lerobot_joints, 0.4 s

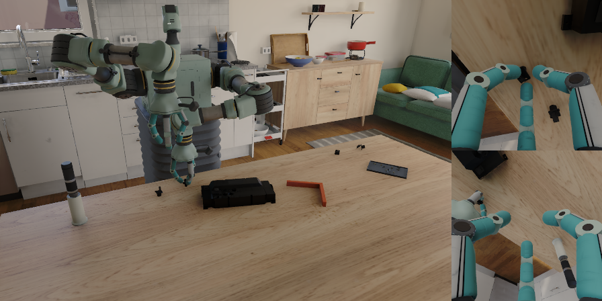R joints 121 31 -110 94 -96 104 -78, 501 -161 262, 0 0 -100, 24 -97 0, 47, tips 0 -32 147, 27 16 147, -27 16 147. L joints 88 2 -102 110 -125 94 90, 349 -74 33, 0 -1 -100, 99 16 0, 19, tips 0 17 147, 15 -9 146, -15 -9 147. Torso joints 282. Base. Camera 1376 -367 625, -83 37 -41, 41 91 -1
{"right_j1.pos": 121.3, "right_j2.pos": 31.0, "right_j3.pos": -109.8, "right_j4.pos": 94.4, "right_j5.pos": -96.3, "right_j6.pos": 103.6, "right_j7.pos": -78.2, "right_grip.pos": 33, "right_thumb_x.pos": 0.0, "right_thumb_y.pos": -31.7, "right_thumb_z.pos": 146.6, "right_index_x.pos": 27.4, "right_index_y.pos": 15.9, "right_index_z.pos": 146.7, "right_middle_x.pos": -27.5, "right_middle_y.pos": 16.0, "right_middle_z.pos": 146.8, "left_j1.pos": 87.6, "left_j2.pos": 1.5, "left_j3.pos": -102.0, "left_j4.pos": 109.7, "left_j5.pos": -125.2, "left_j6.pos": 94.5, "left_j7.pos": 90.1, "left_grip.pos": 13, "left_thumb_x.pos": 0.0, "left_thumb_y.pos": 17.4, "left_thumb_z.pos": 146.7, "left_index_x.pos": 15.3, "left_index_y.pos": -8.6, "left_index_z.pos": 146.3, "left_middle_x.pos": -14.9, "left_middle_y.pos": -8.8, "left_middle_z.pos": 146.7, "t1.pos": 282.2, "forward.pos": 0.0, "left.pos": 0.0, "turn_left.pos": 0.0}

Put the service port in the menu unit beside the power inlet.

{"right_j1.pos": 121.2, "right_j2.pos": 31.0, "right_j3.pos": -109.8, "right_j4.pos": 94.3, "right_j5.pos": -96.3, "right_j6.pos": 103.6, "right_j7.pos": -78.3, "right_grip.pos": 34, "right_thumb_x.pos": 0.0, "right_thumb_y.pos": -31.8, "right_thumb_z.pos": 146.5, "right_index_x.pos": 27.3, "right_index_y.pos": 15.5, "right_index_z.pos": 146.0, "right_middle_x.pos": -27.2, "right_middle_y.pos": 15.9, "right_middle_z.pos": 146.3, "left_j1.pos": 86.9, "left_j2.pos": 1.3, "left_j3.pos": -102.5, "left_j4.pos": 109.3, "left_j5.pos": -125.8, "left_j6.pos": 94.1, "left_j7.pos": 90.2, "left_grip.pos": 13, "left_thumb_x.pos": 0.0, "left_thumb_y.pos": 16.7, "left_thumb_z.pos": 146.8, "left_index_x.pos": 15.3, "left_index_y.pos": -8.4, "left_index_z.pos": 147.2, "left_middle_x.pos": -14.3, "left_middle_y.pos": -8.3, "left_middle_z.pos": 146.7, "t1.pos": 282.2, "forward.pos": 0.0, "left.pos": 0.0, "turn_left.pos": 0.0}
